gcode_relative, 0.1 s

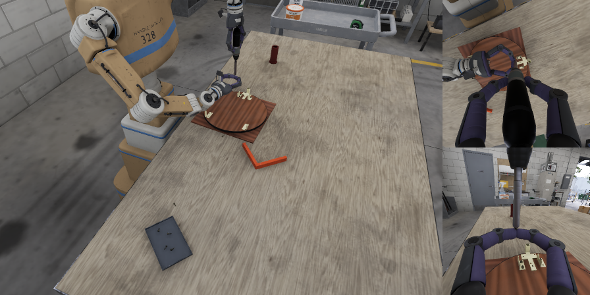R 408 123 129, 23 97 1, 97 -23 0, 0, tips 0 -6 130, 0 6 130. L 404 118 269, 6 3 -100, 31 95 5, 24, tips 0 21 146, 0 -20 146. Base. Camera 763 -961 824, -25 65 -71, 93 37 1

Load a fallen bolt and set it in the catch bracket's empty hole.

T1 G91 G1 X0.0 Y0.0 Z0.0 A0.0 B0.0 C-3.5 S0.0
T2 G91 G1 X-0.4 Y0.0 Z0.1 A0.0 B0.0 C0.0 S8.6
